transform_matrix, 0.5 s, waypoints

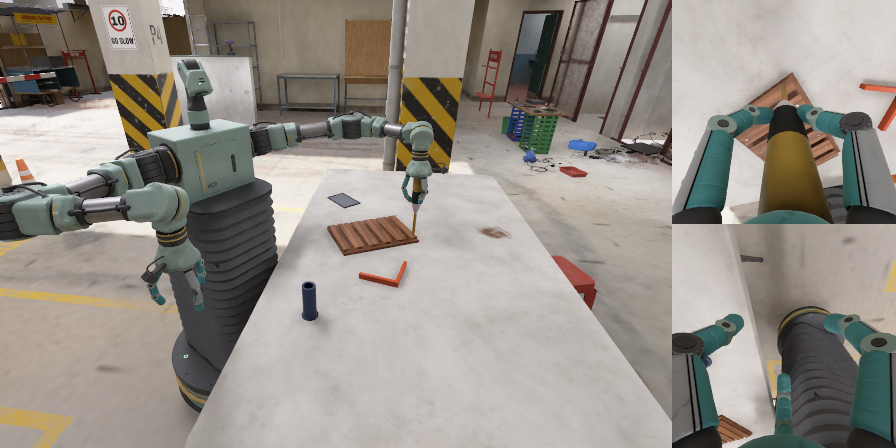R 411 -339 169, -1 0 -100, -100 7 1, 96, tips 0 -56 147, 48 28 147, -49 28 147. L 576 513 167, 9 -8 -99, 79 -60 12, 30, tips 0 24 145, 16 -12 145, -21 -12 146. Base. Camera 1095 -630 702, -55 69 -47, 78 62 0
right matrix: -0.073 -0.997 -0.007 0.411 -0.997 0.073 0.001 -0.339 -0.001 0.007 -1.000 0.169; gripper: 0.096; thumb: 0.000 -0.056 0.147; index: 0.048 0.028 0.147; middle: -0.049 0.028 0.147
left matrix: 0.602 0.794 0.086 0.576 0.798 -0.596 -0.084 0.513 -0.015 0.119 -0.993 0.167; gripper: 0.030; thumb: 0.000 0.024 0.145; index: 0.016 -0.012 0.145; middle: -0.021 -0.012 0.146
base: 0.000 0.000 0.000

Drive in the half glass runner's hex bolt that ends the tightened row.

right matrix: -0.073 -0.997 -0.007 0.411 -0.997 0.073 0.007 -0.339 -0.006 0.007 -1.000 0.169; index: 0.049 0.028 0.147
left matrix: 0.602 0.794 0.084 0.579 0.798 -0.597 -0.084 0.509 -0.016 0.118 -0.993 0.166; gripper: 0.015; thumb: 0.000 -0.007 0.127; index: -0.020 0.009 0.114; middle: 0.018 0.012 0.114
